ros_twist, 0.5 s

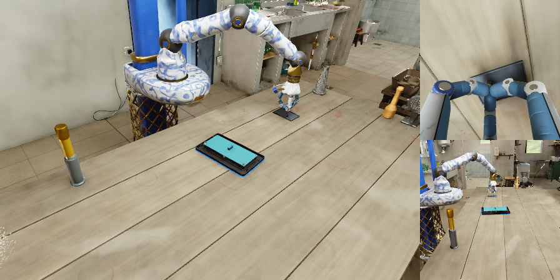R 513 368 48, 0 0 -100, -64 76 0, 3, tips 0 -9 131, 7 5 131, -9 5 132. Base. Camera 1141 -741 679, -60 56 -57, 67 75 4

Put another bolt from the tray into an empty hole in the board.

twist: {linear: {x: 0.015, y: -0.212, z: -0.002}, angular: {x: 0.00, y: 0.01, z: 0.11}}
gripper: {position: 0.000}
thumb: {thumb_x: 0.000, thumb_y: 0.000, thumb_z: 0.000}
index: {index_x: 0.000, index_y: 0.000, index_z: 0.000}
middle: {middle_x: 0.000, middle_y: 0.000, middle_z: 0.000}
cmd_vel: {linear: {x: 0.000, y: 0.000}, angular: {z: 0.000}}
